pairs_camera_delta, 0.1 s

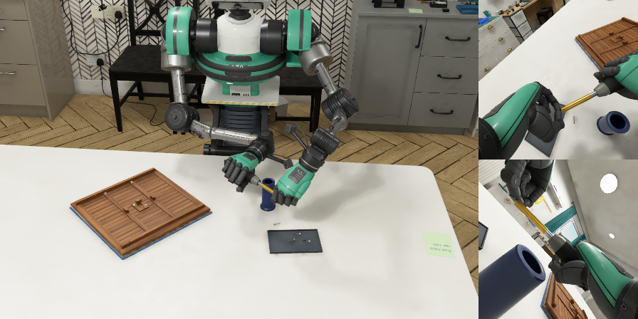R -25 95 1608, -53 84 -8, -20 -22 -96, 0, tips 37 65 102, 20 37 70, 6 35 70, -9 29 68, -21 28 68. L 121 115 1541, -13 62 77, 69 -50 53, 0, tips 17 -40 106, 20 -50 107, 7 -45 64, -10 -43 57, -22 -41 52. Base. Camera 1027, 0 -85 -53

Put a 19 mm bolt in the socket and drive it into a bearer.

R: position x=-3 y=-3 z=+1 rotation rx=+0.1 ry=+0.2 rz=-0.2 thumb thumb_x=-3 thumb_y=+6 thumb_z=-4 index index_x=+0 index_y=+8 index_z=-17 middle middle_x=+0 middle_y=+9 middle_z=-18 ring ring_x=-1 ring_y=+12 ring_z=-22 little little_x=-1 little_y=+13 little_z=-23 | L: position x=+0 y=+0 z=+0 thumb thumb_x=+1 thumb_y=-4 thumb_z=-2 index index_x=+1 index_y=+2 index_z=-2 middle middle_x=+0 middle_y=+0 middle_z=+0 ring ring_x=+0 ring_y=+1 ring_z=+0 little little_x=+1 little_y=+1 little_z=+0
